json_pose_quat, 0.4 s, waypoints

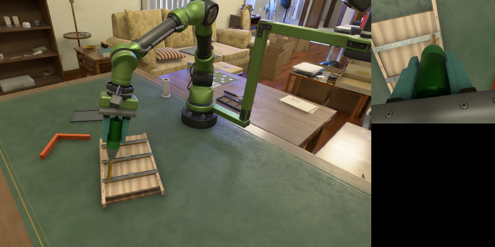R 482 113 937, 26 3 -97, 88 -43 22, 38. Camera 721 629 1331, -60 -60 -53, -73 69 5
{"arm": {"position": [0.482, 0.113, 0.937], "rotation": [0.056, 0.837, 0.532, 0.117], "gripper": 0.038}}

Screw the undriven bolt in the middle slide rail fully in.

{"arm": {"position": [0.450, 0.109, 0.928], "rotation": [0.107, 0.821, 0.521, 0.209], "gripper": 0.028}}
